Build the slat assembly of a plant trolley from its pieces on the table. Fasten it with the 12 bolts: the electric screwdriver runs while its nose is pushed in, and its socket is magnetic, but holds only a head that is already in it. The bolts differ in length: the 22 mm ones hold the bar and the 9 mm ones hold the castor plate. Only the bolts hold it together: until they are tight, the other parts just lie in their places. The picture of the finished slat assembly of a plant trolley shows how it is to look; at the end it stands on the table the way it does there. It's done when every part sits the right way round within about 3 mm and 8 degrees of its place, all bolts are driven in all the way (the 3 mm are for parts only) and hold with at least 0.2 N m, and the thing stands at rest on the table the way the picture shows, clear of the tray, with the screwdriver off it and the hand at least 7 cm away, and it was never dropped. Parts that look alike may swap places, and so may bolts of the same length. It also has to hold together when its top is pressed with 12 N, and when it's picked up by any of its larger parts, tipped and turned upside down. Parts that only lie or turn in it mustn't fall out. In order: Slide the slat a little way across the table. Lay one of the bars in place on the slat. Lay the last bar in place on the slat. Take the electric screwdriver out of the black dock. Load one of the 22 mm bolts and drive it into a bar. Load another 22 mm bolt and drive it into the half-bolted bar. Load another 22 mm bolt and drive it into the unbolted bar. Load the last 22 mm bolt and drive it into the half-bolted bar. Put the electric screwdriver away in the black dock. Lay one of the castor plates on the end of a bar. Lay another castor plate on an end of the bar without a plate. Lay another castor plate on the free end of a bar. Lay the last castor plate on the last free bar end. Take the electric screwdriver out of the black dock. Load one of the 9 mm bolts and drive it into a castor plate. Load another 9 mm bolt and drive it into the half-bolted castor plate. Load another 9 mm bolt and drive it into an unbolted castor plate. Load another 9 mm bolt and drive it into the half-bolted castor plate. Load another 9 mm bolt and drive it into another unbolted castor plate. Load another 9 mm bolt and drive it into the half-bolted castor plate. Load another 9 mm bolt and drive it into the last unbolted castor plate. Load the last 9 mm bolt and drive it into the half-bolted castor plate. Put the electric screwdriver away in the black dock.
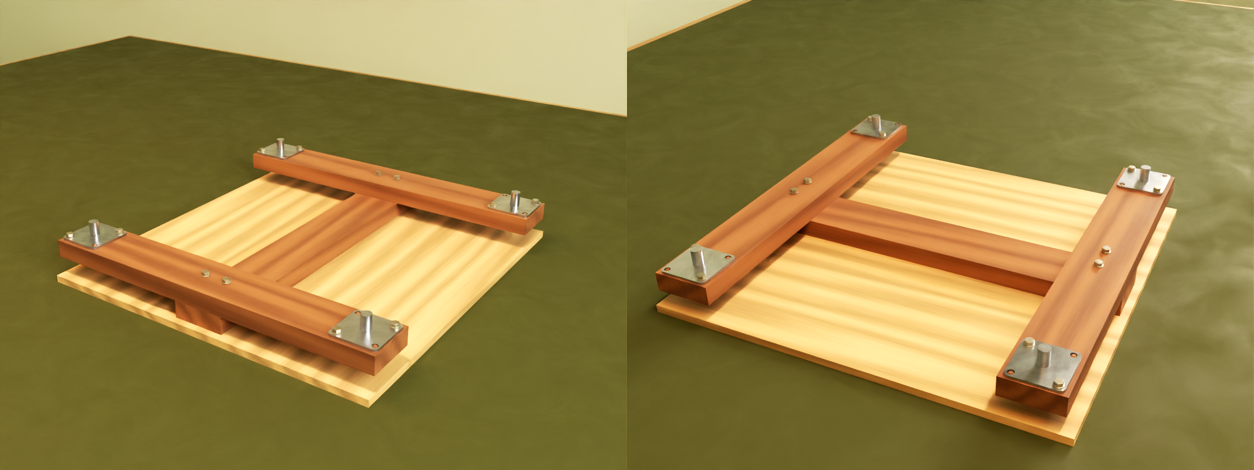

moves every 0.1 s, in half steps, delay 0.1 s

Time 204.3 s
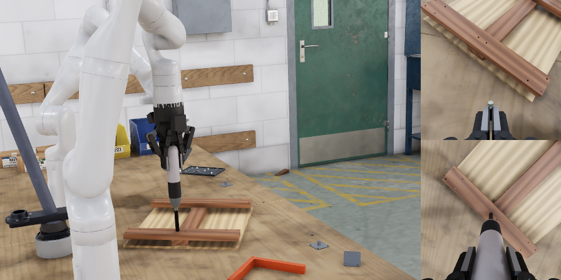C511 R472584614500600500583500556032e458465547 L469614709516576437411483457002e403497771

hold
hold
hold
hold
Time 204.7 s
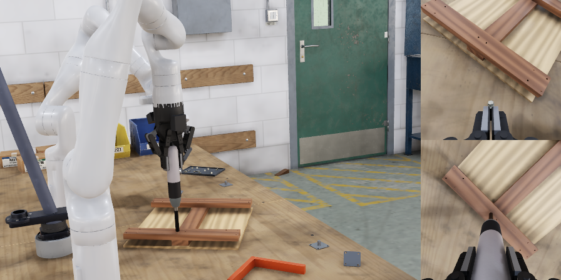C511 R472584614500600500582500557032e458465547 L469614709516576437412483457002e403497771

hold
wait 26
R500506500
R500502500
R500498500e508502497
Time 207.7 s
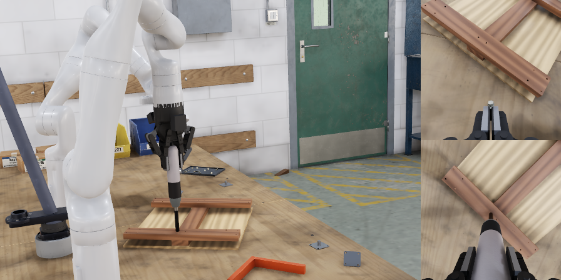C511 R472584614500600500583501556032e459465547 L469614709516576437412483457002e403497771

R501496498500494500500
R500496500500490500500
R500496500500492500500
R500494500500496500500
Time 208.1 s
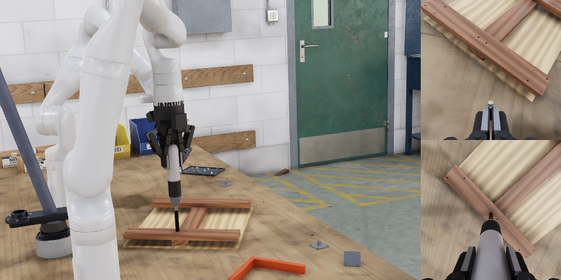C511 R472583614499600500580500560032e459465546 L469614709516576437412483457002e403497771

R500492500500498500500
R500488500
R500486500
R502482501
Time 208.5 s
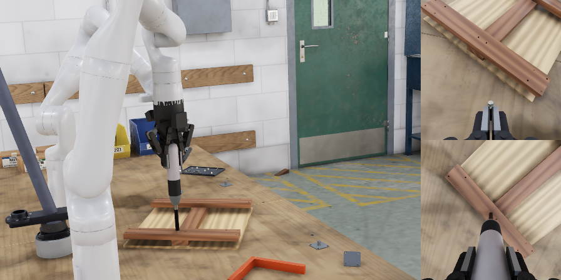C511 R472582614500600500579500561032e459465546 L469614709516576437412483457002e403497771

R501470507502502501500
R501460518506506502500
R507462546511514505500
R513472574518522508500
